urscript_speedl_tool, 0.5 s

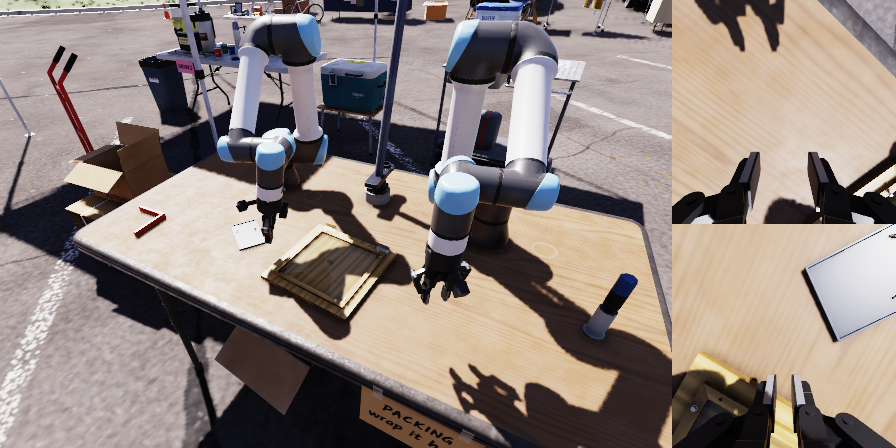R -228 685 862, -15 99 0, 3 1 100, 13. L 214 622 554, 0 100 0, -98 0 -19, 40. Camera 773, -2 60 80, 100 3 0

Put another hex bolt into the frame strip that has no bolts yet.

speedl(in_tool([0.075, 0.112, 0.011, -0.07, -0.30, 1.01]), a=5) # right
rq_move(218) # right
speedl(in_tool([0.000, 0.000, 0.000, 0.00, 0.00, 0.00]), a=5) # left
rq_move(136) # left
